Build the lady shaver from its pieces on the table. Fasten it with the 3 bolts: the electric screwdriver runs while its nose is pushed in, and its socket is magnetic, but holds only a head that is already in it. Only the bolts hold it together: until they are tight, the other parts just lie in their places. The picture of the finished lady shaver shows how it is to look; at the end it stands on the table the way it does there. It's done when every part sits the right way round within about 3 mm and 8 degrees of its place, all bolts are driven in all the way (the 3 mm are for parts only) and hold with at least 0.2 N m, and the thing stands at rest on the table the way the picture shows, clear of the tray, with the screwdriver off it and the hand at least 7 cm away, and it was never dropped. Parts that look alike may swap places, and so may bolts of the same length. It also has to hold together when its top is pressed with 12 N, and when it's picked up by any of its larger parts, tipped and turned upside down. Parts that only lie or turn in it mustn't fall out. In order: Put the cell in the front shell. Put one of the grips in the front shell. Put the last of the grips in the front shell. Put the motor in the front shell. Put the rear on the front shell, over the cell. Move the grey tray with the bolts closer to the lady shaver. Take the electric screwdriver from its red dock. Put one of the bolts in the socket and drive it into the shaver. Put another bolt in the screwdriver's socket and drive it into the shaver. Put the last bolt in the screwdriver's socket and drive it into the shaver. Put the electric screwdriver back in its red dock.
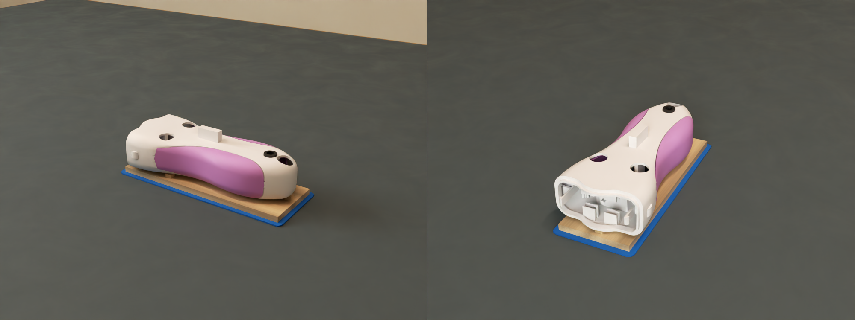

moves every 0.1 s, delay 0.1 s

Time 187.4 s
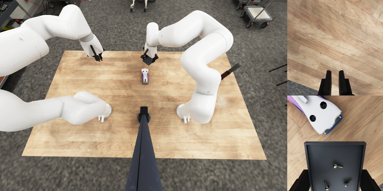C568 R511670405500600500427500569078e547567316 L422632373500600500410500456012e400559269

R464499492500496500500
R465501494501495500500
R466504496501495500500
R466505494500496500500
R465503495500496500500
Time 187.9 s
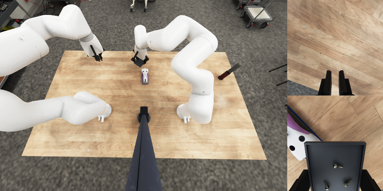C568 R491673402500600500421500562078e539573316 L422632373500600500410500456012e400559269

R465502496500496501500
R465504495500495501500e484516502
R465505494500495500500
R464504493501496500500
R464506494501496501500
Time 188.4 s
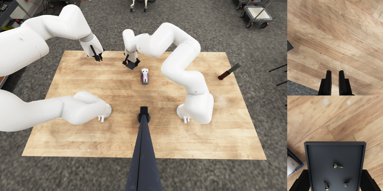C568 R472677398501600500417501555078e531582318 L422632373500600500410500456012e400559269

R466511494500496501500
R473516496500497500500
R482518498500498501500
R491517500
R497514501
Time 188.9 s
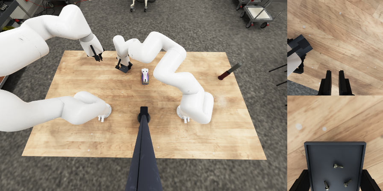C568 R457687396500600499414500550078e525592321 L422632373500600500410500456012e400559269

R499509501501500500500
R499505500
R499501500
hold
hold
